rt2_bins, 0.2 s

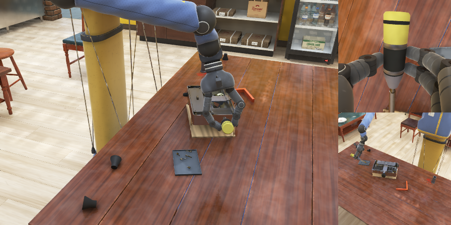R 725 -682 195, 35 -27 -90, -91 -31 -27, 31, tips 0 -28 176, 15 26 178, -15 26 178. Base. Camera 870 -1639 757, -30 82 -48, 94 35 1

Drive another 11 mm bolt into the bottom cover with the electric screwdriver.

0 131 117 117 116 144 148 227 128 128 128 128 128 128 128 128 128 128 128 128
